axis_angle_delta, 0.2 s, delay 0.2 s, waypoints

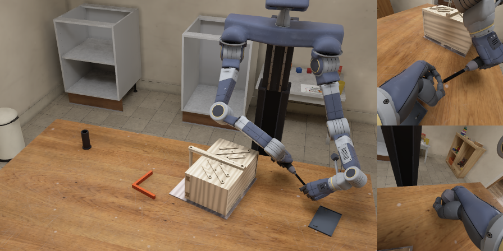R 294 75 62, -21 -21 -96, -79 62 4, 0, tips 35 64 103, 20 39 67, 6 37 67, -9 33 63, -22 31 60. L 437 223 71, -59 -29 -75, -55 82 12, 0, tips 18 -39 106, 20 -52 108, 6 -45 64, -10 -42 57, -21 -41 52. Base. Camera 1864 79 1230, -81 -23 -53, -28 96 2

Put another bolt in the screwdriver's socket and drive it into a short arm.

right position: -0.1 0.0 0.1; rotation: -0.45 -0.85 0.28 0.3; thumb: -0.1 0.0 0.0; index: 0.1 0.6 -0.8; middle: -0.1 0.8 -0.7; ring: -0.1 1.0 -1.0; little: 0.0 0.8 -1.4
left position: -0.2 -0.3 0.1; rotation: -0.34 -0.72 0.60 0.2; gripper: 0.0; thumb: 0.0 -0.4 -0.2; index: 0.0 0.3 -0.1; middle: 0.0 0.0 0.0; ring: 0.0 0.0 0.0; little: 0.0 0.0 0.0
base: 0.0 0.0 0.0
